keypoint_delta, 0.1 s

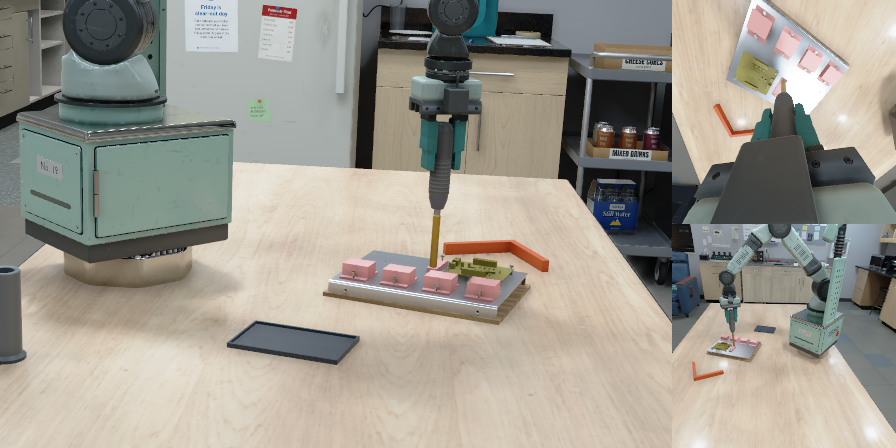R 169 304 1634, -1 100 2, -94 0 -33, 31. Camera 502, 1 24 97, 100 -4 0

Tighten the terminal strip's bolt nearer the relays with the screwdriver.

R499481500473500490531500510
